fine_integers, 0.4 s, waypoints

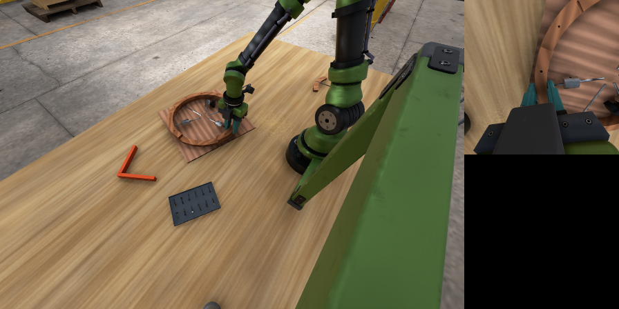R 301 86 41, 2 5 -100, 100 10 3, 24. Camera 23 444 534, 34 -44 -83, -79 -61 0
30061,8616,4087,-20991,-23120,-800,2416

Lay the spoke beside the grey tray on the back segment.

30061,8616,3887,-21004,-23117,-809,3816
